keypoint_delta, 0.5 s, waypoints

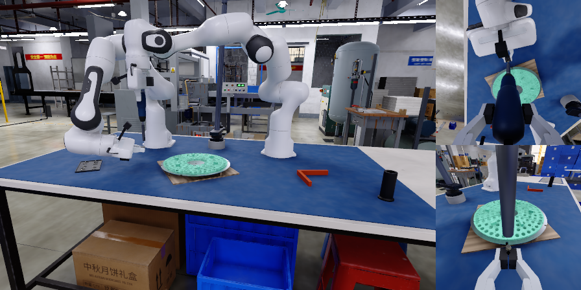R -317 277 1009, 95 17 26, 26 0 -97, 2. L -309 63 1013, 1 100 0, -4 0 100, 36. Camera 380, 0 24 97, 100 -1 0

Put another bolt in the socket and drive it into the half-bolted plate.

R500500500501500496499500504 L500510500500501490499501510
